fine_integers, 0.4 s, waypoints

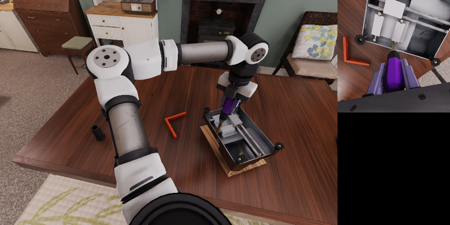R 688 -125 273, 0 0 -100, -52 -86 0, 29. Base. Head 11 48. Camera 247 15 694, 66 13 -74, 19 -98 0
68845,-12506,27284,-30255,8450,-37,2867,0,0,0,1889,8387

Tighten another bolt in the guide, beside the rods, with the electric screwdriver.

69333,-13990,29286,-30339,8467,-666,1703,-5,-18,0,1881,8388
